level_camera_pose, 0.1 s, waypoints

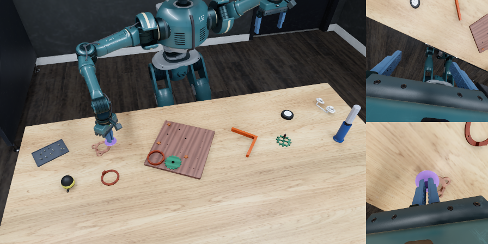R -342 975 846, 0 100 0, -38 0 -92, 7. L 374 598 1167, 0 100 0, -92 0 -39, 110. Base. Camera 1044, 0 72 70, 100 1 0
R414744461500600500462500408007 L594649542500600500408500461110 B500500500

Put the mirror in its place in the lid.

R422744462500600500459500409000 B500501500
